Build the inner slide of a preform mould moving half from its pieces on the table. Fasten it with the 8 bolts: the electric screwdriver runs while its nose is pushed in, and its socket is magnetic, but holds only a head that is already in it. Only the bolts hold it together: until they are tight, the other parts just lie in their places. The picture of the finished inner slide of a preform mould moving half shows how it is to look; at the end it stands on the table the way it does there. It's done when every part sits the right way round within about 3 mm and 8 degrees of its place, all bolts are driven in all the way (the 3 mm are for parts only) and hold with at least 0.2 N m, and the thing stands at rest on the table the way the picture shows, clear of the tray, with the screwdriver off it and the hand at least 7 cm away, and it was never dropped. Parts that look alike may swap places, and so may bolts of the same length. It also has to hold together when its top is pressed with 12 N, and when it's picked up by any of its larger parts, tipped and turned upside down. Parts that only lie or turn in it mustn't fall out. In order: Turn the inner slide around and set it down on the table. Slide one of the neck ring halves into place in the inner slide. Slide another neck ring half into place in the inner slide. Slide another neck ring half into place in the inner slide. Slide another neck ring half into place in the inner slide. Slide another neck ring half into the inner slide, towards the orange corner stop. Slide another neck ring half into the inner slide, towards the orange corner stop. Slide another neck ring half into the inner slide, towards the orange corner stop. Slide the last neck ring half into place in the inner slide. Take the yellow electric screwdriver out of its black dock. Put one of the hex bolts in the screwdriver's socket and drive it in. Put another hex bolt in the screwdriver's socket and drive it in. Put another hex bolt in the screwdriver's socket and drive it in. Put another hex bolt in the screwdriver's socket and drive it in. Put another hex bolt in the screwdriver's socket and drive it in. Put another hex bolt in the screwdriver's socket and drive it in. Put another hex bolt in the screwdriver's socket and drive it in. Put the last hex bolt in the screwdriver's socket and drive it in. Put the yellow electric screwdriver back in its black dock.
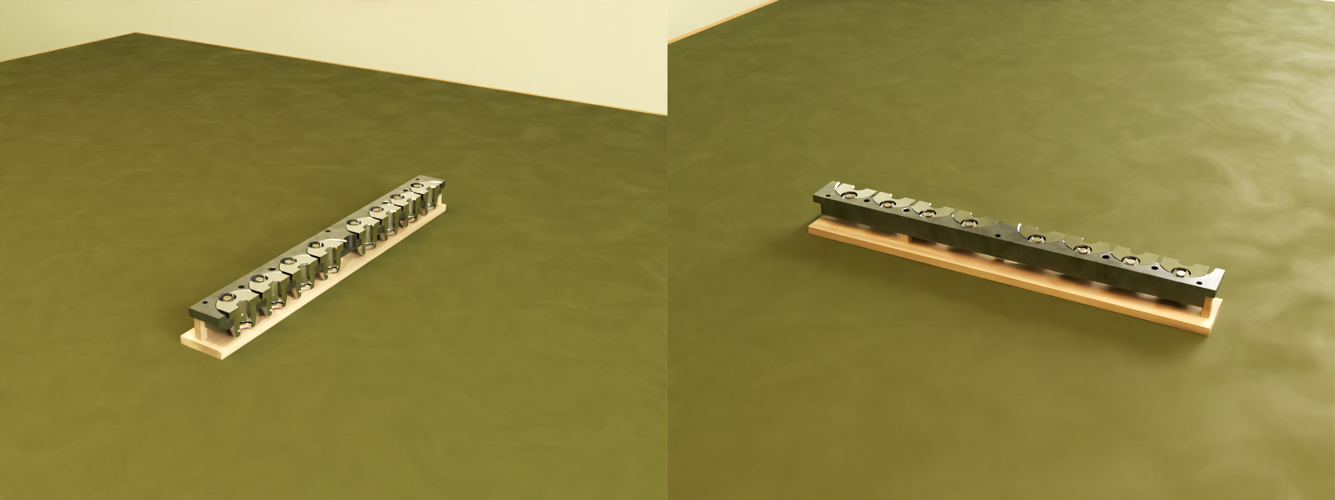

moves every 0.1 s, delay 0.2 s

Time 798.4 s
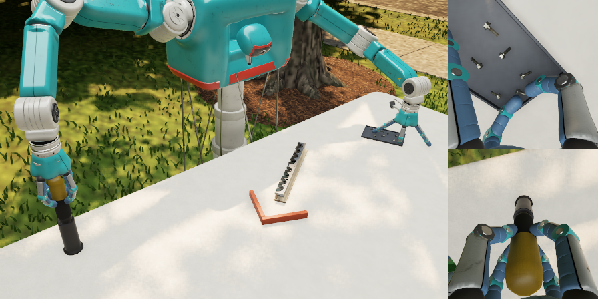C532 R405642427499600499595501469026t500481623i520500623m500521623r480500623e404547486 L666683561499600501548500588010t500512611i595500610m500489611r404500609e633609622

Rm497465476 Lt500500501m500499501
Rm497465477
Rm497465477
Rm497465477
Rm497465477 Lt500501501m500499501
Rm497465477
Rm497465477 Lt500497501m500502501
Rm497465477 L500499500t500496500m500504500
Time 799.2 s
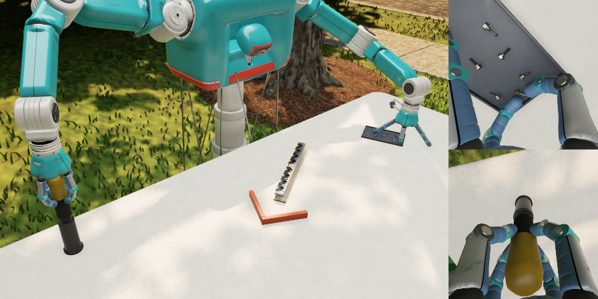C532 R405642427499600499595501469026t500481623i520500623m500521623r480500623e404547486 L666683561499600501548500588009t500511611i595500610m500489611r404500609e633609622

Rm497465476 Lt500495500m500505500
Rm497465477 Lt500495500m500505500
Rm497465477 Lt500495500m500505500
Rm497465477 Lt500498500m500502500
Rm497465477 Lt500499498i500500499m500503497r502500501
Rm497465477 Li498500501r503500503
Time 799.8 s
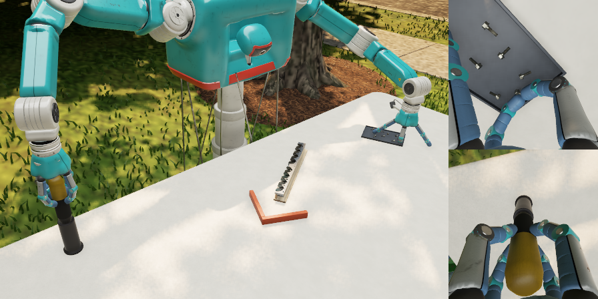C532 R405642427499600499595501469026t500481623i520500623m500521623r480500623e404547486 L666683561499600501548499588000t500505611i595500610m500493611r404500609e633609622

Rm497465477 Li497500502r505500504
Rm497465477 Lt500497498i497500502m500504497r505500504
Rm497465477 Li497500502r505500504
Rm497465477 Li497500502r505500504
Rm497465477 L500499500499500500500i497500502m500505497r505500504
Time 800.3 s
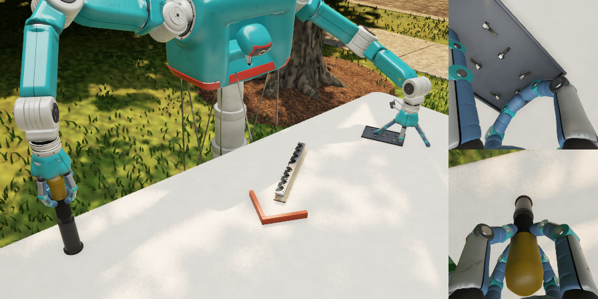C532 R405642427499600499595501469026t500481623i520500623m500521623r480500623e404547486 L666683561499600501548499588000t500505610i590500613m500494610r409500613e633609622

Rm497465477 L500495500i497500502r505500504
Rm497465477 L500489500i497500502r505500504
Rt499525485m497465477 L500487500r503500502
Rt499525485m497465477 L500487500
Rt499525485m497465477 L500491500
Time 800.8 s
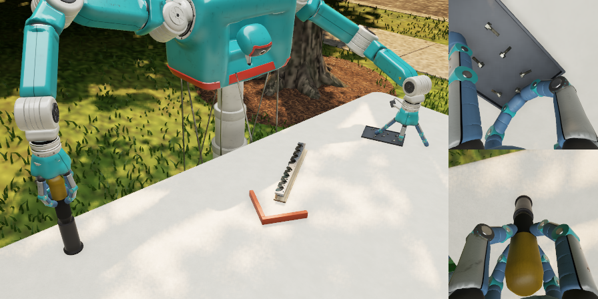C532 R405642427499600499595501469026t500481623i520500623m500521623r480500623e404547486 L666680561499600501548500588000t500505611i583500619m500494610r414500617e634607623

Rt499525485m497465477 L500495500i503500498r502500501
Rt499525485i468501479m497465477
Rt499525485m497465477 Lr503500502
Rt499525485m497465477 Lr503500502
Rt499525485m497465477
Rt499525485m497465477 Lr501500500
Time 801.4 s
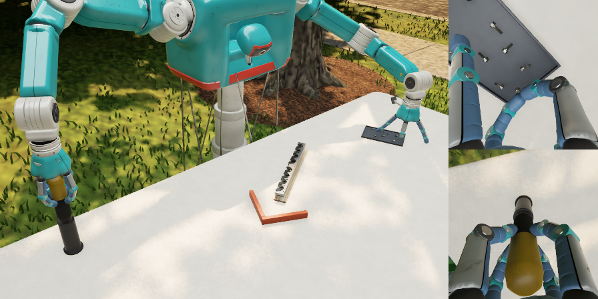C532 R405642427499600499595501469026t500481623i520500623m500521623r480500623e404547486 L666679561499600500548500588000t500505611i583500619m500494610r419500619e635607623

Rt499525485m497465477 Lt500496497
Rt499525485m497465477
Rt499525485m497465477 Lr502500501
Rt499525485m497465476 Lr504500502
Rt499525485m497465476
Rt499525485m497465476
Rt499525485m497465476
Rt499525485m497465476
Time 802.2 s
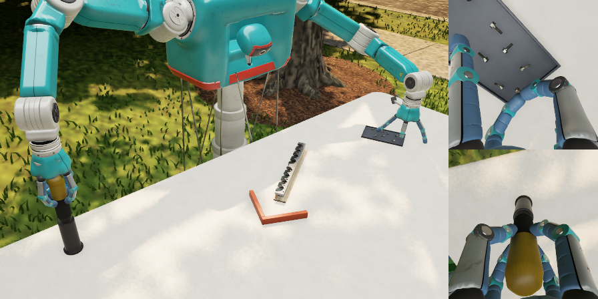C532 R405642427499600499595501469026t500481623i520500623m500521623r480500623e404547486 L666679561499600500548500588000t500505611i583500619m500494610r422500621e635607623

Rt499525485m497465476
Rt499524485m497465476r534501476
R500498500t499524485m497465476
R499493500t499525485m497465476 L500494500
R499486500t499524485m497465476 L500488500
R499474500t499524485m497465476 L501481500
R499462500t499524485m496465476 L500476501
R499456500t499524485m496465476 L499474501500502500500
R500455500t499524485m496465476 L496475502499506501500
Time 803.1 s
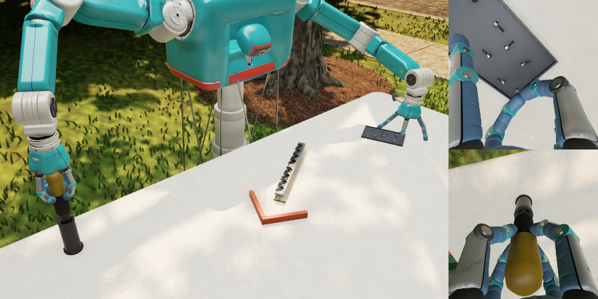C532 R405635427499600500595501469026t500481623i520500623m500521623r480500623e403543489 L666673561499600500548500588000t500505611i584500618m500494610r422500621e636604625

R500459501t499524485m496465476 L494478502498512501500
R501464502t499524485m496465476 L491482501498518501500
R505472504t499524485m496465476r534501476 L488487500497524502500
R510480507501500499500t499524485m496465476r534501476 L485491499495529502500
R517488513502501497500t499524485i469501479m496465476r534501476 L483495499494531502500
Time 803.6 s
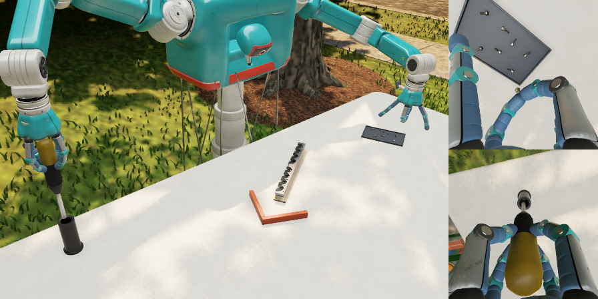C532 R406615427499600499595501469026t500481623i520500623m500521623r480500623e403535495 L663662561497600498566503575000t500505611i584500618m500494610r422500621e638599630

R524494518503501496500i469501479m496465476r534501476 L483497499494532501500
R531498523503501496500i469501479m496465476r534501476 L484498500493532500500
R538500527504501495500i469501479m496465476r534501476 L484498499493533500500
R541500529505501495500i469501479m496465476r534501476 L483499499493533499500
R542500529505501495500i469501479m496465476r534501476 L483498499493532499500
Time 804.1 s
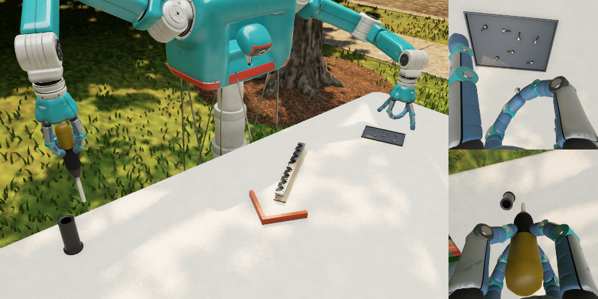C532 R421612437506600505594496467026t500481623i520500623m500521623r480500623e403530500 L653661560491599489598510519000t500505611i584500618m500494610r422500621e638598635

R541500528505501494500i469501479m496465476r534501476 L483498499492532498500
R539500528505501494500i469501479m496465476r534501476 L483498498492532498500
R539500529504501494500i469501479m496465476r534501476 L484499499492532497500
R540500530504501495500t499524486i469501479m496465476r534501476 L484498500491531497500
R541500531505501495500t499524486i469501479m496465476r534501476 L483498500491531497500m500504497
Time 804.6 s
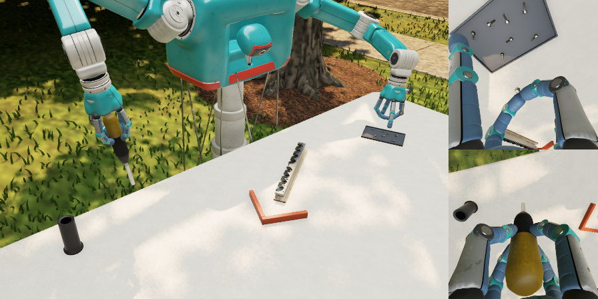C532 R441613451515598512593490465026t500481623i520500623m500521623r480500623e403528502 L645660558487598483593506464000t500505611i584500618m500494610r422500621e638598639

R542501531505501494500t499524486i469501479m496465476r534501476 L484499499491531496500
R542502529505502494500t499524486i469501479m496465476r534501476 L484499499490531495500
R542502529505501495500t499524486i469501479m496465476r534501476 L484498500489531495500
R541501529505501495500t499524486i469501479m496465476r534501476 L483498500490531494500
R541500529505501494500t499524486i469501479m496465476r534501476 L483498499490531493500
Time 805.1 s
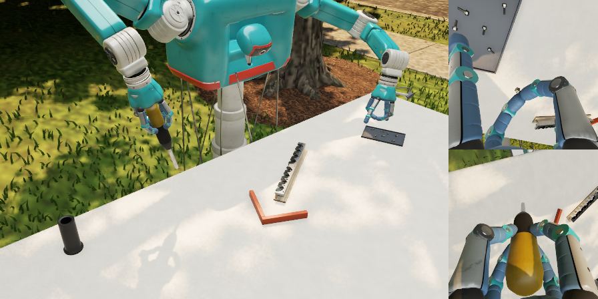C532 R464615468524595520591485462026t500481623i520500623m500521623r480500623e403531498 L635660558482595475557489419000t500505611i584500618m500494610r422500621e637598643

R541501529505501494500t499524486i469501479m496465476r534501476 L483498499489531493500
R540502529505501494500t499524486i469501479m496465476r534501476 L484499499488530493500
R540502529505501495500t499524486i469501479m496465476r534501476 L484499499488530493500
R540502529505501495500t499524486i469501480m496465476r534501476 L484498499488530492500
R541502529505501494500t499524486i469501480m496465476r534501476 L483498499488530492500m500505497
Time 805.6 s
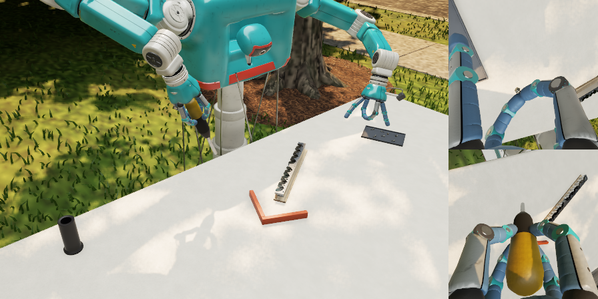C532 R486617484534590528589480459026t500481623i520500623m500521623r480500623e406542487 L626660557478592467502466406000t500505611i584500618m500494611r422500621e636599646

R541501530505501494500t499524486i469501480m496465476r534501476 L483498500488529491500
R541501530505502495500t499524486i469501479m496465476r534501476 L483498500487529490500
R540501529505502495500t499524486i469501480m496465476r534501476 L483497499487529490500
R540502529506501494500t499524486i469501480m496465476r534501476e536538475 L483498499487528490500
R541502530506501494500t499524486i469501480m496465476r534501476 L484499499486528489500
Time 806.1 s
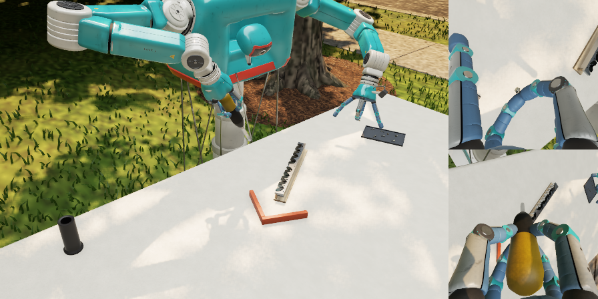C532 R509619500543584535586475455026t500481623i520500623m500521623r480500623e418564470 L617660556473588460447452430000t500505611i584500618m500494611r422500621e635599649

R542501530505501495500t499524486i469501479m496465476r534501476 L484499499486528489500
R541499530505501495500t499524486i469501479m496465476r534501476 L484497499486527488500
R540500529505501495500t499524486i469501480m496465476r534501477 L483497499486527488500
R539501527505501495500t499524486i469501480m496465476r534501477 L483497499485527488500
R536501524504501495500t499524486i469501480m496465476r534501477 L483498500485527487500
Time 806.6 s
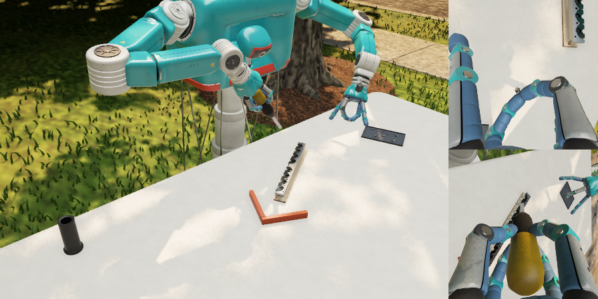C532 R532621516551575542582472451026t500481623i520500623m500521623r480500623e443584461 L608660556468583454413455480000t500505611i584500618m500494611r422500621e635601650

R531500523504501496500t499524486i469501480m496465476r534501476 L483498500485526486500
R525499519503501497500t499524486i469501480m496465476r534501476 L483497500485525487500
R520500514503501497500t499524486i469501480m496465476r534501476 L483497500485523487500e498498500
R516501509t499524486i469501480m496465476r534501477 L484497499487520488500
R512502506t499524486i469501480m496465476r534501477 L484497499490516491500
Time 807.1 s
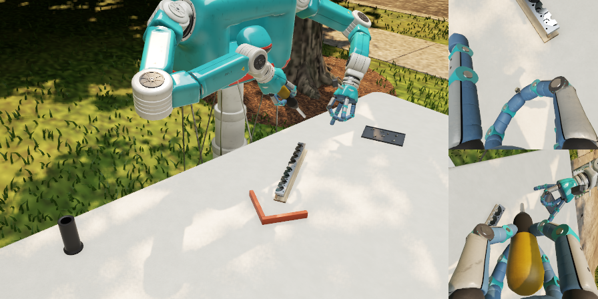C532 R550622528556568546580470447026t500481623i520500623m500520623r480500623e462595462 L599659555464577448408480534000t500505611i584500618m500494611r422500621e634601651

R510503503500500499500t499524486i469501480m496465476r534501477 L486496500493511494500
R511503502t499524486i469501480m496465476r534501477 L488494501495507496500
R510503501t499524486i469501480m496465476r534501477 L490494501497504498500
R508502502t499524486i469501480m496465476r534501477 L492495501499501499500
R505501501t499524486i469501480m496465476r534501477 L495496500
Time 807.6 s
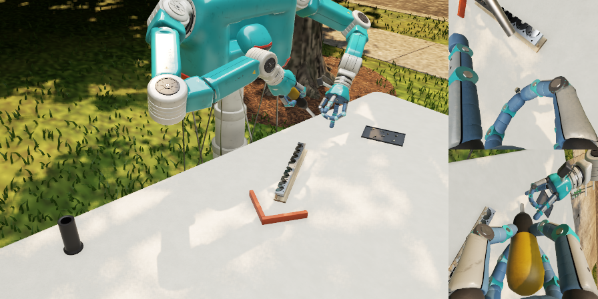C532 R557625530558567547579469447026t500481623i520500623m500520623r480500623e468598464 L591658555462574445417500557000t500505611i584500618m500494611r422500621e634602651

Rt499524486i469501480m496465476r534501477 L498497500
Rt499524486i469501480m496465476r534501477
Rt499524486i469501480m496465476r534501477
Rt499524486i469501480m496465476r534501477
Rt499524486i469501480m496465476r534501477
Rt499524486i469501480m496465476r534501477
Rt499524486i469501480m496465476r534501477
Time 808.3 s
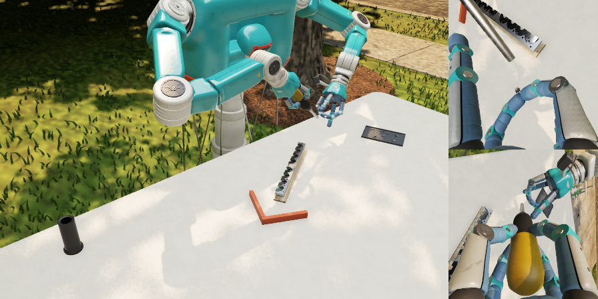C532 R559626530558567547579469447026t500481623i520500623m500520623r480500623e469599464 L590657555462574444417500556000t500505611i584500618m500494611r422500621e634602651

Rt499524486i469501480m496465476r534501477
Rt499524486i469501480m496465476r534501477
Rt499524486i469501480m496465476r534501477
Rt499524486i469501480m496465476r534501477
Rt499524486i469501480m496465476r534501477
Rt499524486i469501480m496465476r534501477
Rt499524486i469501480m496465476r534501477
Rt499524486i469501480m496465476r534501477
Rt499524487i469501480m496465476r534501477
Rt499524486i469501480m496465475r534501477
Rt499524486i469501480m496465475r534501477
Rt499524486i470501480m496465476r534501477
Rt499524486i470501480m496465476r534501477
Rt499524486i470501480m496465476r534501477
Rt499524486i470501480m496465476r534501477
Rt499524486i470501480m496465476r534501477
Rt499524486i470501480m496465476r534501477
Rt499524486i470501480m496465476r534501477
Rt499524486i470501480m496465476r534501477
Rt499524486i470501480m495465476r534501477
Rt499524486i470501480m495465476r534501477
R501497502t499524486i470501480m495465476r534501477
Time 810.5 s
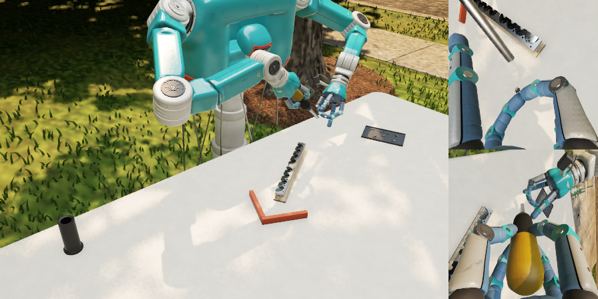C532 R559626530558567547579469447026t500481623i520500623m500520623r480500623e469599464 L590657555462574444417500556000t500505611i584500618m500494611r422500621e634602651

R505495504t499524486i470501480m495465476r534501477 L499498500
R508495506t499524486i470501480m495465476r534501477
R509495506500501499500t499524486i470501480m495465476r534501477 L499497500
R507496505t499524486i470501480m495465476r534501477 L499497499
R504497504t499524486i470501480m495465476r534501477
R503498503t499524486i470501480m495465476r534501477 L499497500
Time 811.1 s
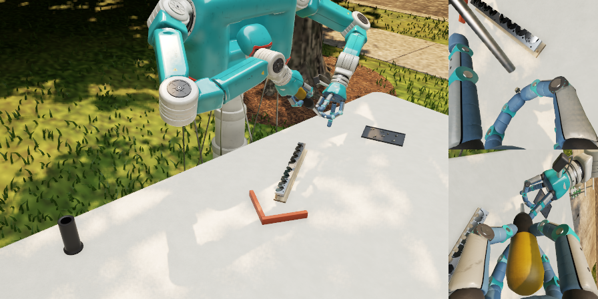C532 R562625532558567546578469446026t500481623i520500623m500520623r480500623e474600465 L590657555462574445417500556000t500505611i584500618m500494611r422500621e634602651

R502499502t499524486i470501480m495465476r534501477 L499497500
R501499501t499524486i470501480m495465476r534501477 L499497500
R501500501t499524486i470501480m495465476r534501477
Rt499524486i470501480m495465476r534501477
Rt499524486i470501480m495465476r534501477 L499498500
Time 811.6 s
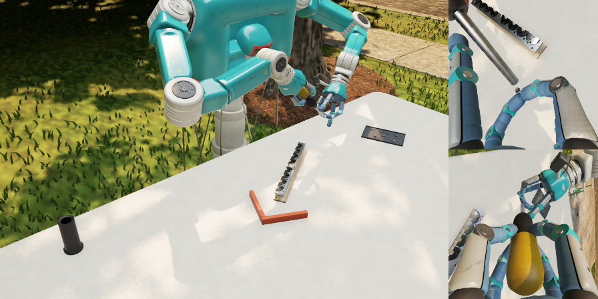C532 R564626533558567546578469446026t500481623i520500623m500520623r480500623e476601466 L590656554462574444417500556000t500505611i584500618m500494611r422500621e634602650

Rt499524486i470501480m495465476r534501477
Rt499524486i470501480m495465476r534501477
Rt499524486i470501480m495465475r534501477
Rt499524486i470501480m495465475r534501477
Rt499524486i470501480m495465475r534501477
Rt499524486i470501480m495465476r534501477
Rt499524486i470501480m495465476r534501477
Rt499524486i470501480m495465475r534501477
Rt499524486i470501480m495465475r534501477
Rt499524486i470501480m495465475r534501477
Rt499524486i470501480m495465475r534501477
Rt499524486i470501480m495465475r534501477
Rt499524486i470501481m495465476r534501477
Rt499524486i470501481m495465476r534501477
Rt499524486i470501480m495465475r534501477
Rt499524486i470501480m495465475r534501477 L499498501t500493495i503500498m500510492r498500499
Rt499524486i470501480m495465475r534501477 L498498501t500489490m500517485
